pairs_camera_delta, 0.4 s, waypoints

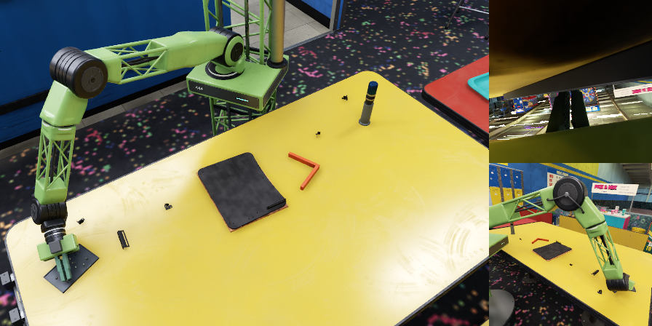R -552 371 1314, 35 91 -23, 93 -30 23, 6. Base. Camera 1971, -3 -68 -73

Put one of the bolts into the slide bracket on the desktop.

position x=+0 y=-2 z=-2 grip=-5
